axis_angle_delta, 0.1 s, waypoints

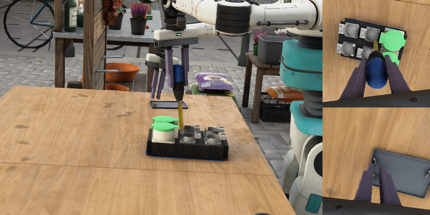R 594 -341 800, 12 8 -99, -94 -31 -14, 13. L 466 160 981, -11 2 -99, 90 43 -9, 36. Base. Camera 337 1789 1363, 10 -96 -27, -99 -12 6

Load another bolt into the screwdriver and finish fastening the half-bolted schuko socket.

right position: 0.2 0.0 -1.0; rotation: 0.00 0.00 1.00 11.9
left position: -0.2 0.0 -0.6; gripper: 2.6
base: 0.0 0.0 0.0
